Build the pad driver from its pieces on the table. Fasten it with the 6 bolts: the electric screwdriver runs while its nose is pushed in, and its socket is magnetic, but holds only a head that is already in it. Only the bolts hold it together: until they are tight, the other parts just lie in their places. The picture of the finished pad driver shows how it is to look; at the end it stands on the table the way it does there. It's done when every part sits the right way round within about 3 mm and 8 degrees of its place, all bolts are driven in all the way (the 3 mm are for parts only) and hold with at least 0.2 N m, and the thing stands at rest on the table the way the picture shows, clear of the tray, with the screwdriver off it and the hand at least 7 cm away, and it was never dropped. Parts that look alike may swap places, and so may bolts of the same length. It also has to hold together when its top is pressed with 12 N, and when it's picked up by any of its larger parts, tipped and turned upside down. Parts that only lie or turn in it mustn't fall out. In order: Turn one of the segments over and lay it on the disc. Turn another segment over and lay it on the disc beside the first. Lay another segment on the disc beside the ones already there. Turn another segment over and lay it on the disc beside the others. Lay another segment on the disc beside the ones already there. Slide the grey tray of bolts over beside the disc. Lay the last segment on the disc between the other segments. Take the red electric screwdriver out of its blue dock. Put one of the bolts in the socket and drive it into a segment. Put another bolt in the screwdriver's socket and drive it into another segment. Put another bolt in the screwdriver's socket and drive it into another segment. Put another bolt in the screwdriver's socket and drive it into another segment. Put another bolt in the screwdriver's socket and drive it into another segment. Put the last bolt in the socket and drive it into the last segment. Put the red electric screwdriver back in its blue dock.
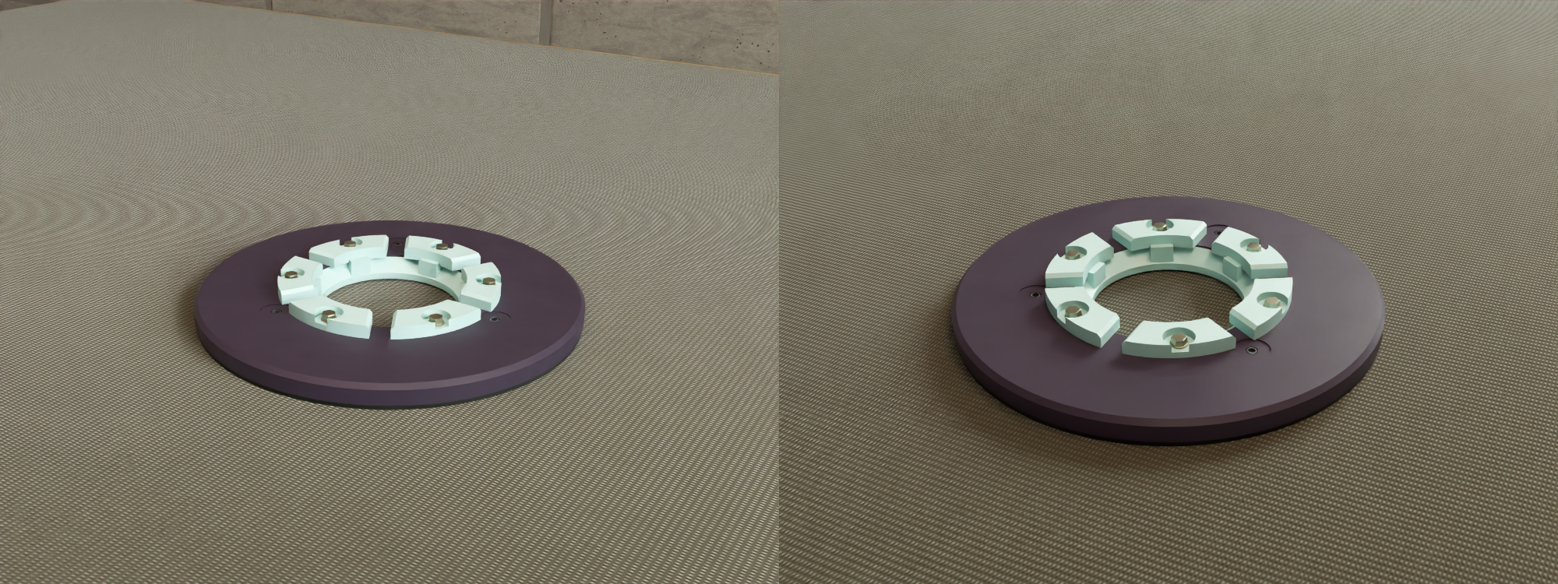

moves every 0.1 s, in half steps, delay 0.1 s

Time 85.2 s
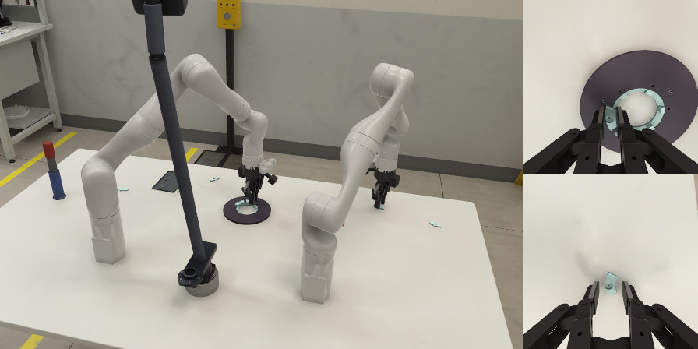C529 R615741625500600500561500580034e593606573 L496739624502600500452501412015e456605582

hold
hold
hold
hold
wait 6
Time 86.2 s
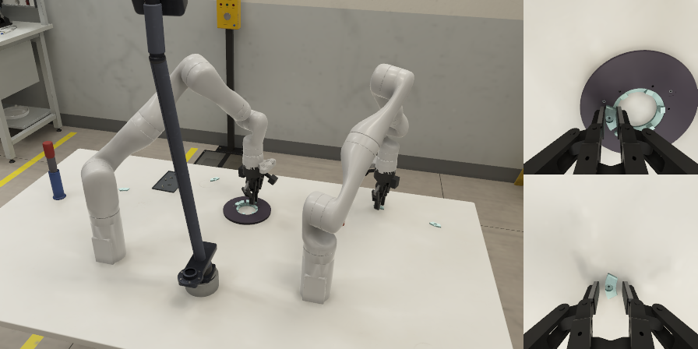C529 R615742625500600500560500580034e594606573 L496739624502600500452501412015e456605582

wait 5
R500500500500500500477 L500502497500500500514
L500502497500500500511
hold
hold
hold
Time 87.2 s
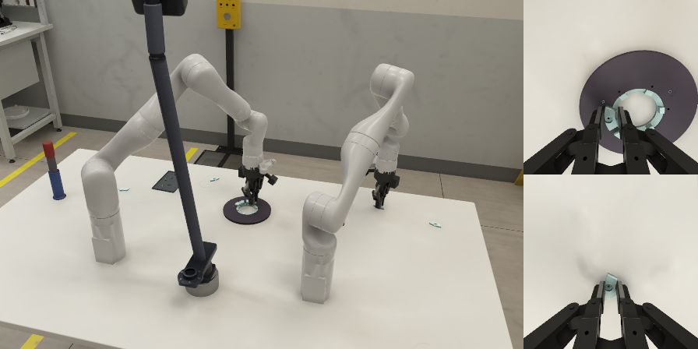C529 R615741625500600500560500580016e594606573 L496739623502600500452501412028e456605582

hold
R500496500500500500490 L501494502
R498482501500502500500 L501480502500496500500
R496462501500506500500 L498462501500492500508
